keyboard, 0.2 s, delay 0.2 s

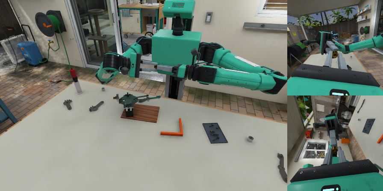R 44 340 670, 98 16 8, -13 94 -32, 19. L 72 340 664, -93 0 37, 35 34 87, 19. Base. Camera 1510, -2 61 79, 100 3 0

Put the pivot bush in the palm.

R> w1 x8 L> d1 z13
